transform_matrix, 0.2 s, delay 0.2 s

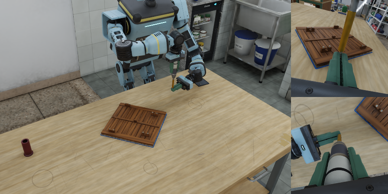R 451 -70 271, 1 0 -100, 2 -100 0, 31. L 451 -62 128, 5 -99 -16, -100 -5 0, 2. Base. Camera 1628 -1096 1143, -67 47 -57, 56 83 3
right matrix: 1.000 0.017 0.008 0.451 0.017 -1.000 0.003 -0.070 0.008 -0.003 -1.000 0.271; gripper: 0.031
left matrix: 0.007 -0.999 0.047 0.451 -0.156 -0.048 -0.987 -0.062 0.988 0.000 -0.157 0.128; gripper: 0.002
base: 0.000 0.000 0.000

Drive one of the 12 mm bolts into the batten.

right matrix: 1.000 0.017 0.010 0.448 0.017 -1.000 0.006 -0.072 0.011 -0.006 -1.000 0.271; gripper: 0.001
left matrix: 0.005 -0.999 0.047 0.451 -0.148 -0.048 -0.988 -0.062 0.989 -0.002 -0.149 0.128; gripper: 0.000
